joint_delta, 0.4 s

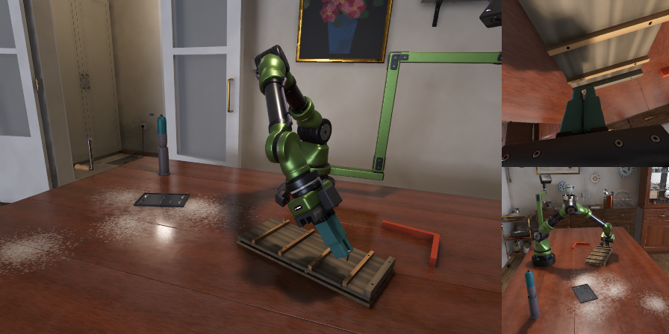R joints 28 47 40 93 2 45 -87, 496 126 74, 15 59 -79, -92 39 12, 6. Camera 1030 119 371, -91 -30 -27, -32 95 3

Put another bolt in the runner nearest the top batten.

R536555537517535438455494
